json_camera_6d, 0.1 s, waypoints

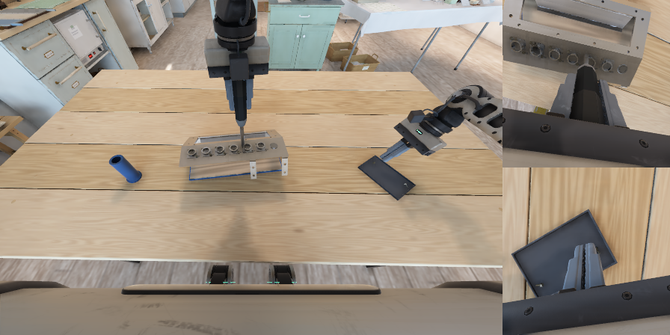R 440 -34 555, -42 59 69, -27 -81 53, 2. L -26 -149 394, 0 57 82, 99 -11 7, 28. Base. Head 0 55. Camera 490, 0 -57 -82
{"right": {"position": [0.440, -0.034, 0.555], "rotation": [-0.869, -0.033, -0.494, -0.269, -0.806, 0.528], "gripper": 0.002}, "left": {"position": [-0.026, -0.149, 0.394], "rotation": [-0.128, -0.816, 0.564, 0.992, -0.106, 0.073], "gripper": 0.028}, "base": [0.000, 0.000, 0.000], "head": [0.000, 0.961]}

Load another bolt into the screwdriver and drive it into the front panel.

{"right": {"position": [0.410, -0.018, 0.544], "rotation": [-0.769, 0.132, -0.625, -0.450, -0.807, 0.383], "gripper": 0.000}, "left": {"position": [-0.026, -0.148, 0.394], "rotation": [-0.127, -0.812, 0.569, 0.992, -0.107, 0.068], "gripper": 0.000}, "base": [0.000, 0.000, 0.001], "head": [-0.003, 0.954]}
